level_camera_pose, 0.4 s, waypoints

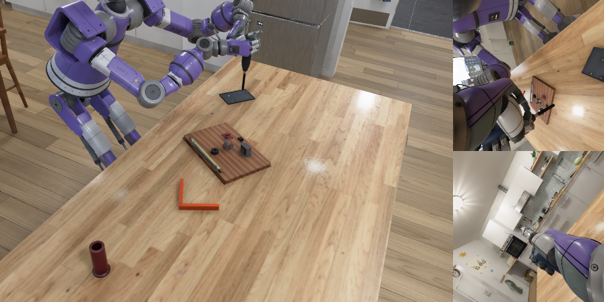R 172 610 1531, 70 -8 71, 71 -2 -70, 0, tips 66 95 80, 22 42 81, 5 40 79, -11 37 76. L 121 697 1555, 51 58 -63, 86 -28 44, 0, tips 18 -40 106, 19 -53 107, 6 -45 63, -10 -43 55. Base. Camera 1717, 5 62 79, 100 -8 0
R543653633570492571571498430000t500500500i500500500m500500500r500500500 L530674639551558437586472544000t500500500i500500500m500500500r500500500 B500500500

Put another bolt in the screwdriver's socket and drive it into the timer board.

R543652633570493571571497430000t498501500i500501494m500502495r500500496 L523666636551547428585459534000t501497498i501503498r500501501
